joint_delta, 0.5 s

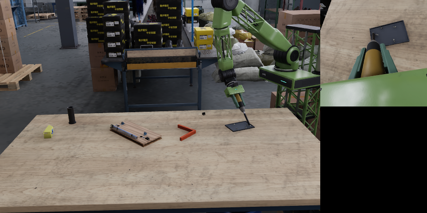R joints -6 51 140 106 48 -14, 581 230 92, 0 72 -69, 100 0 0, 34. Torso joints 698. Base. Camera 1721 1786 845, -34 -87 -37, -93 37 -3

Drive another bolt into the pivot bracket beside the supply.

R481499503521496498490 B500500500
